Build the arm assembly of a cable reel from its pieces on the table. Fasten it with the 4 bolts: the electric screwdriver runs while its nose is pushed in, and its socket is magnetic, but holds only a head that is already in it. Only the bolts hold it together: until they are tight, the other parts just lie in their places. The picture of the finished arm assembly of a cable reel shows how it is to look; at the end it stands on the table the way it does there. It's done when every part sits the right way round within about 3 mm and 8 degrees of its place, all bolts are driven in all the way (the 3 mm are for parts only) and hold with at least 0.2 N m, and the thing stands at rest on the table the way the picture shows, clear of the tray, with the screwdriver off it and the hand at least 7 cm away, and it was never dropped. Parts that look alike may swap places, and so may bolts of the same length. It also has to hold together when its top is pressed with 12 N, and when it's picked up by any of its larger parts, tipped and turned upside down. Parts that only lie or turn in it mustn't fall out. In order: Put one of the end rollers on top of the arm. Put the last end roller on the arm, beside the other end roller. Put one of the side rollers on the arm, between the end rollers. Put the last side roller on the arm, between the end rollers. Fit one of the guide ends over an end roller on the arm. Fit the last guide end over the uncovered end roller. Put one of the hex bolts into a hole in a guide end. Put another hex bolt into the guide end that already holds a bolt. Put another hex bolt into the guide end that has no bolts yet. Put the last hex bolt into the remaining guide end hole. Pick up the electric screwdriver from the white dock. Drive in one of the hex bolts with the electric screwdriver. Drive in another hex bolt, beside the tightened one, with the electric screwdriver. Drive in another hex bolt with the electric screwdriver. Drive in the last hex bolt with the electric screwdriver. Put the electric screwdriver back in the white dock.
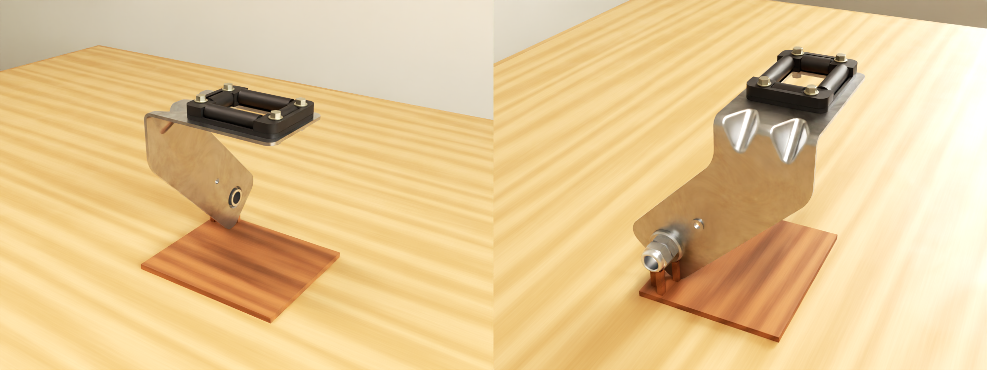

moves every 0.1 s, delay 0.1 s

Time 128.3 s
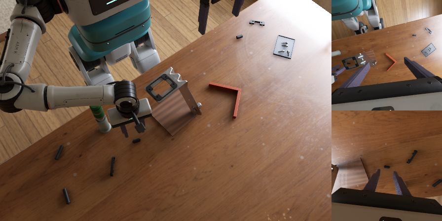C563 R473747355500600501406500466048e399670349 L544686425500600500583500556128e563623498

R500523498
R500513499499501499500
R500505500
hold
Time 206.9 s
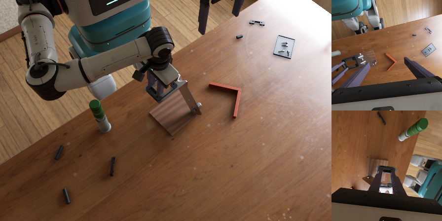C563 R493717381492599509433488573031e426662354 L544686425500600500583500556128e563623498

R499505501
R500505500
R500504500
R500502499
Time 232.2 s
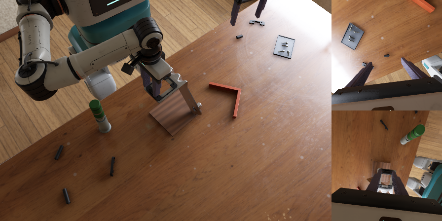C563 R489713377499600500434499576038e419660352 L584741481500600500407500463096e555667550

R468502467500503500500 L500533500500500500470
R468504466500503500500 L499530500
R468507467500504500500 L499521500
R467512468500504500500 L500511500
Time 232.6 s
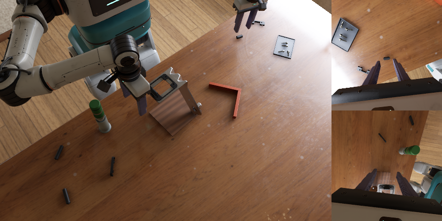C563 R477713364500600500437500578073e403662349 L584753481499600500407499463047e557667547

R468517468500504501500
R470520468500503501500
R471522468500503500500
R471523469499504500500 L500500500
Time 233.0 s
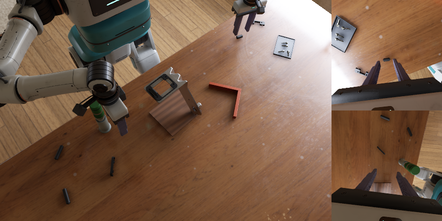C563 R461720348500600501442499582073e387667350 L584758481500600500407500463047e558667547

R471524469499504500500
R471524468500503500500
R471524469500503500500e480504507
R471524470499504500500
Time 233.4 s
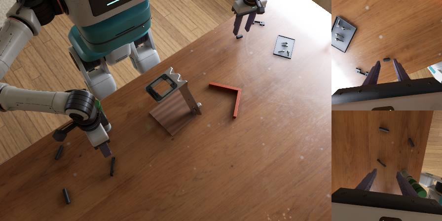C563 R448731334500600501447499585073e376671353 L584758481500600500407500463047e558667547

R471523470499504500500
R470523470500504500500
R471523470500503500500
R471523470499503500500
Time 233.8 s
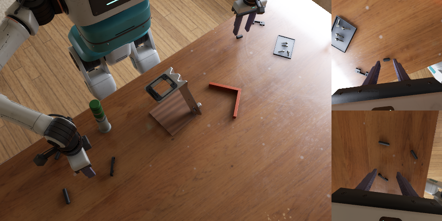C563 R435741321500600501452499588073e369674356 L584758481500600500407500463047e558667547

R471523471499504500500
R472522473499504500500
R476521478
R481519483500502500500
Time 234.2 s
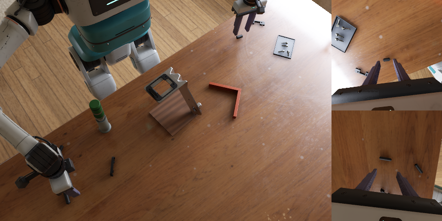C563 R424750310501600501456499590073e366677358 L584758481500600500407500463047e558667547

R489514490
R496509496
R500504498
hold
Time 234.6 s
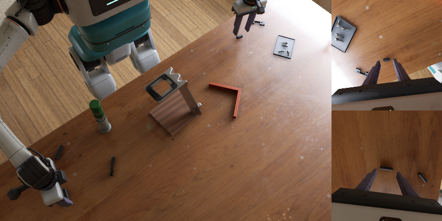C563 R417758303501600501458499591073e366679358 L584758481500600500407500463047e558667547

R500500500
hold
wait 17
L500502500
L501505500
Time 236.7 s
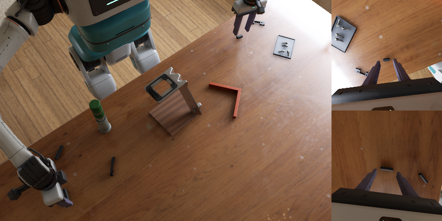C563 R417758303501600501458500591073e367679358 L584758481500600500407500463047e558667547

L501509499501500500500
L500513499
L500514499
L500512500
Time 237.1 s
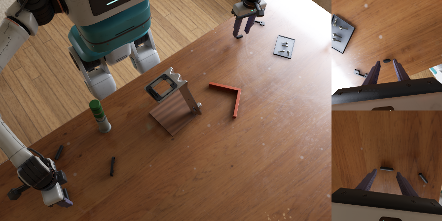C563 R417758303501600501458500591073e367679358 L584762480500600501407500463047e559667545

L500509500500500499500
L500506500500500499496
hold
hold
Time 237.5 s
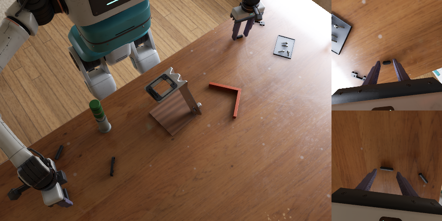C563 R417758303501600501458500591073e367679358 L584766480500600501407501463047e560668544

L500500500500500500496
hold
L500500500500500500496
hold
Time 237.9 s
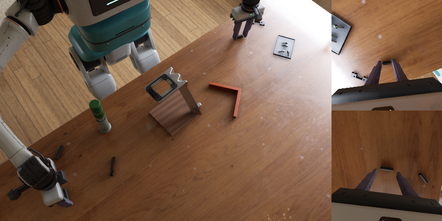C563 R417758303501600501458500591073e367679358 L584766480500600501407501463039e560668544

L500500500500500500496
hold
L500500500500500500496
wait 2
L500500500500500500506
hold
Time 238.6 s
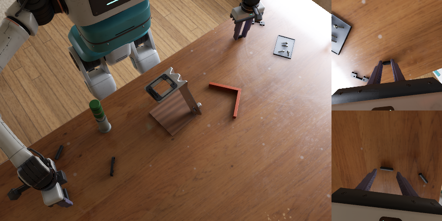C563 R417758303501600501458500591073e367679358 L584766480500600501407501463031e560668544

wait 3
Le504484493
Re500498500
Le501494497
hold
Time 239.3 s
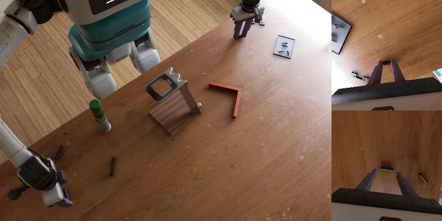C563 R417759303501600501458500591073e367677358 L584766480500600501407501463031e561664543

hold
hold
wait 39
L500499500
L500496500500502500500
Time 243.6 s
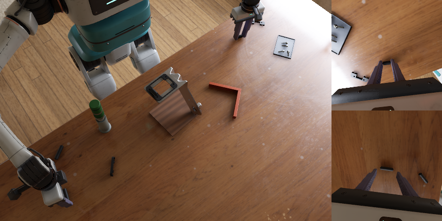C563 R417758303501600501458500591073e367678358 L584766480501600501407501463031e562664542

L500492500500504500500
L498486497499506500500
L495481493499508500500
L488478487500510499500
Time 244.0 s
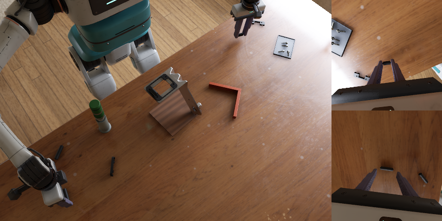C563 R417758303501600501458500591073e367678358 L584761479501600500405501469031e561662543

L482477480500511499500
L476478473499512500500
L473480469499512500500
L471481468500511499500
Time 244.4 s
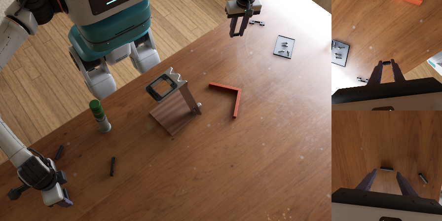C563 R417758303501600501458500591073e367678358 L575751470502600499401502486031e561663542

L470480468500511499500
L470479467499512500500
L471478467499512500500
L471478467500512499500
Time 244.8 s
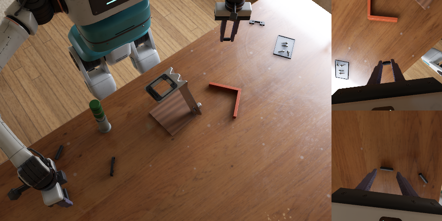C563 R417758303501600501458500591073e367678358 L562742455503600497400503504031e568670533

L471478467500511499500
R500500500 L470479467499511499500e515512451
L469480467499511499500
L469479467500512499500
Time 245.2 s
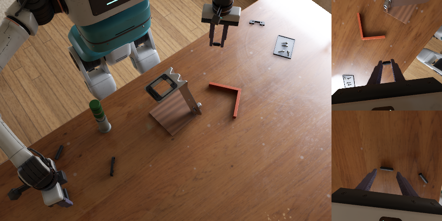C563 R417758303501600501458500591073e367678358 L549732440505600496403506522031e576677514

L469478466500512500500e504498442
L469478467500512500500e501483446
L469479469499511499500e498471451
L469480469499511499500e494470454
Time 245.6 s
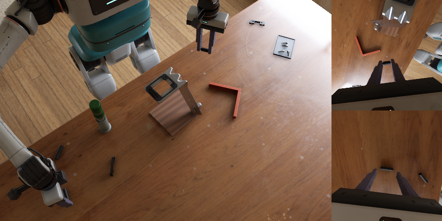C563 R417758303501600501458500591073e367678358 L536723426506600495408507539031e578675488

L470480468499511499500e489469455
Re500500500 L470481468499512499500
L470482468499512499500e482476459
L471485467500512499500e479473463
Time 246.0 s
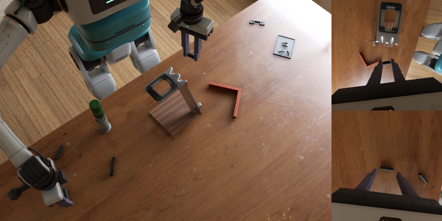C563 R417758303500600501458500591073e367677358 L522714412507600494417509555031e573663467

L471491467499511499500
L471501468499511499500
L473506468499510499500
L479511476499508499500
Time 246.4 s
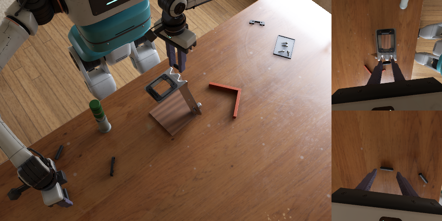C563 R417758303501600501458500591073e367678358 L510712397508599493427511568031e563656450

L486512484499505499500
L493510492499503500500
L497507497
hold
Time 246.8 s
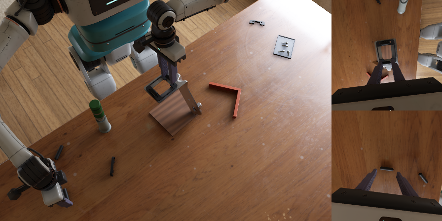C563 R417758303501600501458500591073e367678358 L504716391508599491432512573031e557657442

L501501500
hold
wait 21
L500501500
L499504500
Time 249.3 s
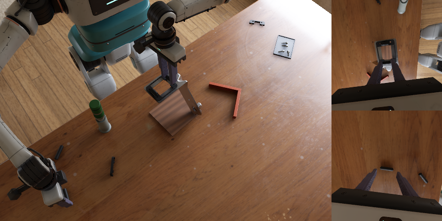C563 R417758303501600501458500591073e367678358 L504717391508599491432512573031e558658442

L499507500
L499506500
L500504500
L499503501
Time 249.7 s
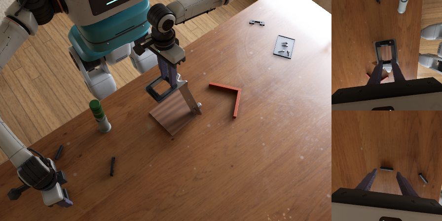C563 R417758303501600501458500591073e367678358 L504719391508599491432512573031e558659442

L499502501501500500500
L500501500503500502500
L500501500505500504500
L500502500505500505500
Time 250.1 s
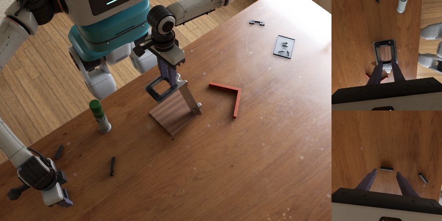C563 R417758303501600501458500591073e367678358 L504720391507600493432510573031e558660442

L500502500505500504500
hold
L500500500501500501500
hold
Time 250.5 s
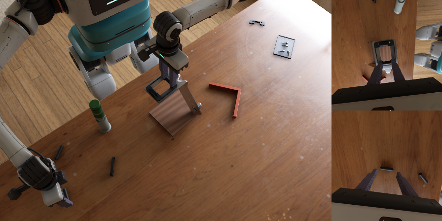C563 R417758303501600501458500591073e367678358 L504721391501600500432501573031e558662442

hold
hold
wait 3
L500500500499500500515
L500500500499500500507
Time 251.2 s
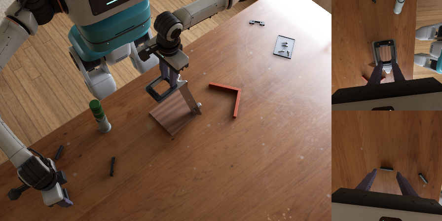C563 R417758303501600501458500591073e367678358 L504720391501600500432501573031e558662442

L500500500500500500500
hold
L500500500500500500496
L500496500
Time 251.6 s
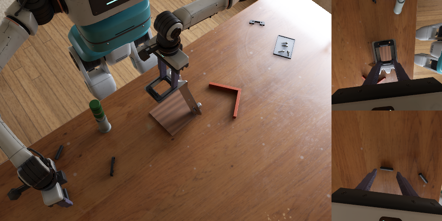C563 R417758303501600501458500591073e367678358 L504721391501600500432501573046e558662442

L500492500
L500488500
L500487500500500500497
L500491500
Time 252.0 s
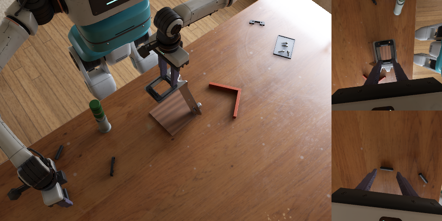C563 R417758303501600501458500591073e367678358 L504717391501600499432501573041e558660442

hold
L500500500501500500507
L500500500
L500500500500500500500
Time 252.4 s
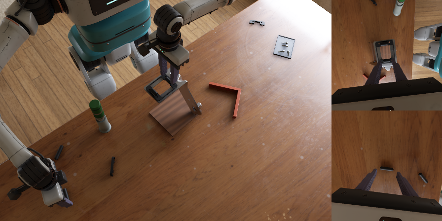C563 R417758303501600501458500591073e367678358 L504715391501600500432501573038e557659442

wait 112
L500499500
L501496502500499500500
L505492507500498500500
L512488514500496500500
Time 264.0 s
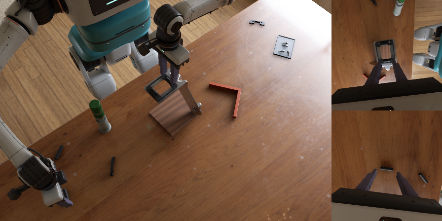C563 R417758303501600501458500591073e367678358 L504714392501600500431501573038e558659442

L520487522500495500540
L528488529500495500540e523492533
L532492534500495500540
L533498536501494500540
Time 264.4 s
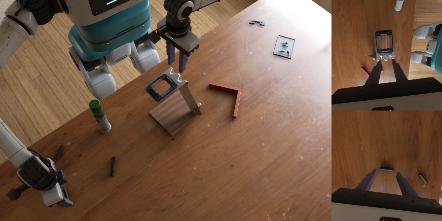C563 R417758303501600501458500591073e367678358 L512709401501600499427501568038e565656452

L533506536501494500537
L533513535501495500500
L532517535501495500500
L532518535501494500500
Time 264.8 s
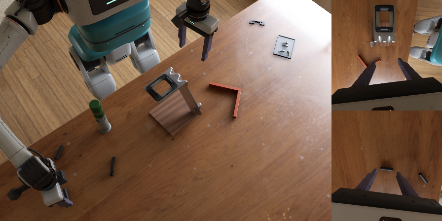C563 R417758303501600501458500591073e367678358 L527711416501600499421501562086e575659472

L532519534501494500500
L533518533501495500500
L534518534501495500500
L535518535500494499500
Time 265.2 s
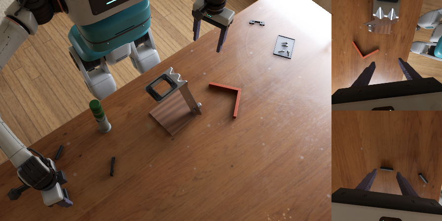C563 R417758303501600501458500591073e367678358 L541719432500600500416500555086e578665495

L534518536500494499500
L533518535501494500500
L533518534501495500500
L533518534500495500500
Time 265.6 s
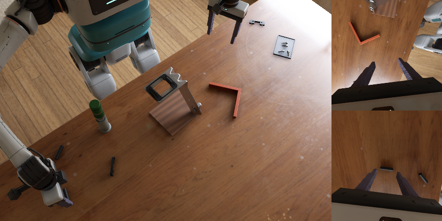C563 R417758303501600501458500591073e367678358 L556727447500600500412500547086e574669520

L532517535500494500500
L533517535500494499500
L533517534501494499500
L532517534501494500500e482500524
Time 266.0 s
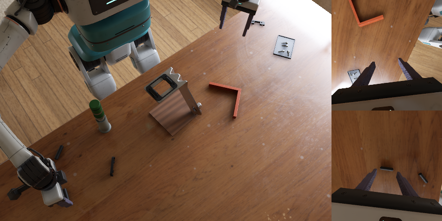C563 R417758303501600501458500591073e367678358 L570735463500600499408500540086e565668538

L531517533500495500500
L532517533500495499500
L532518534500494499500e487498514
L531519534500494500500
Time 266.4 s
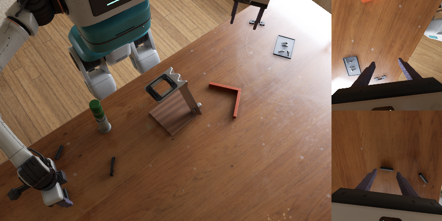C563 R417758303501600501458500591073e366679358 L584743477500600500405500532086e558667547

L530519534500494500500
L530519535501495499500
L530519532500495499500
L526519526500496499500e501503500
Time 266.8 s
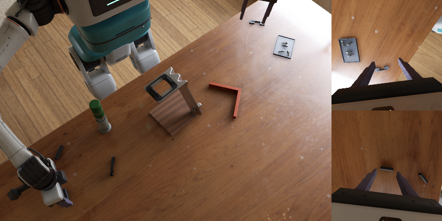C563 R417758303501600501458500591073e366679358 L598751493499600500403499523086e554666551

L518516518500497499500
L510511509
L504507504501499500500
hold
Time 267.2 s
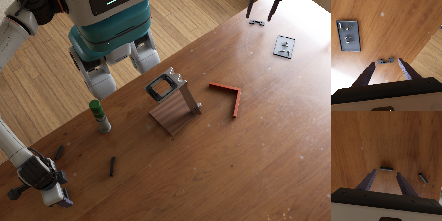C563 R417758303501600501458500591073e367678358 L606758501500600499402500519086e554667550

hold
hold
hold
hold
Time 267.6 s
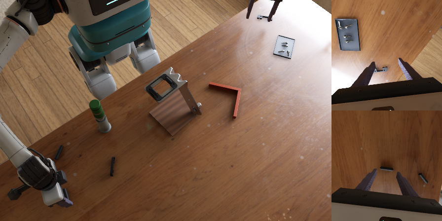C563 R417758303501600501458500591073e367678358 L606759502500600500402500518086e555667550

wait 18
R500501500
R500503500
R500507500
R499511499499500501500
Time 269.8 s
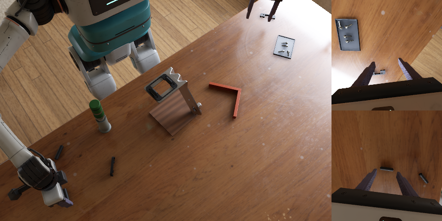C563 R417759303501600501458500591073e367678358 L606759502500600500402500518086e555667550

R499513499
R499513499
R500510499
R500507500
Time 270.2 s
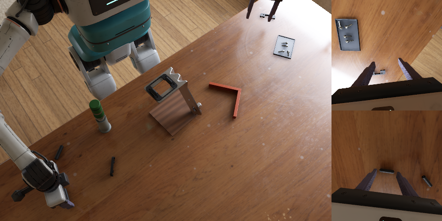C563 R417764303500600500458500591073e368680357 L606759501500600500402500518086e555667550

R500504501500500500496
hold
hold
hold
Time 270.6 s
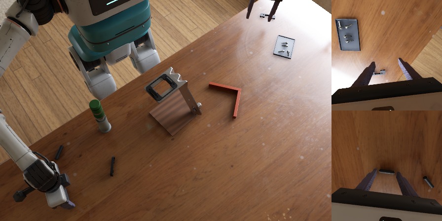C563 R417766303500600500458500591073e368681357 L606759501500600500402500518086e555667550

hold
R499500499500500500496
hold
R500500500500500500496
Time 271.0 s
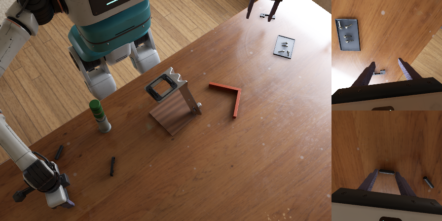C563 R417766303500600500458500591065e368681357 L606759501500600500402500518086e555667550

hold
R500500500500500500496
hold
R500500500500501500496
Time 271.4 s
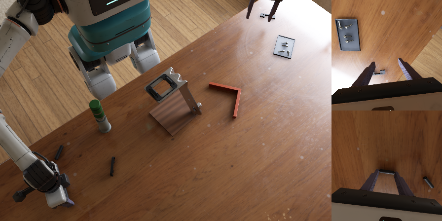C563 R417766303500600500458500591058e368681357 L606759501500600500402500518086e555667550

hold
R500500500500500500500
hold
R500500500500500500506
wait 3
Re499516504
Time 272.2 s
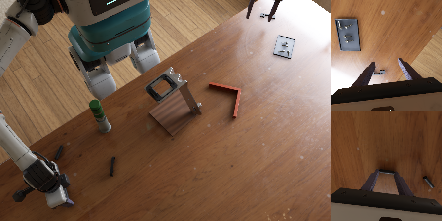C563 R417766303500600500459500591057e368681357 L606759501500600500402500518086e555667550

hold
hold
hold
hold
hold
